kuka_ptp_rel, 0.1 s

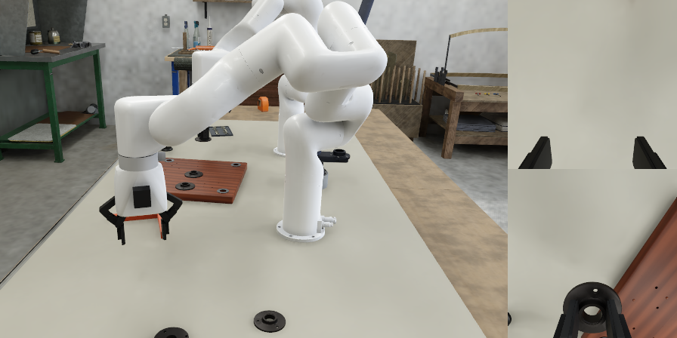R joints 25 -13 -3 151 -2 42 1, 381 -197 116, 1 -1 -100, -39 92 -1, 27. L joints 60 -36 -90 135 -45 55 -72, 407 559 106, 0 -1 -100, -95 -31 0, 76. Camera 164 1414 565, 2 -94 -34, -100 -3 2

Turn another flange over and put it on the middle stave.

R: PTP_REL {A1 1.09, A2 2.08, A3 2.39, A4 -1.97, A5 0.23, A6 -0.02, A7 5.43}
R: GRIP(17.2)
L: PTP_REL {A1 -1.11, A2 0.33, A3 -1.56, A4 -0.88, A5 -0.20, A6 -0.41, A7 0.81}
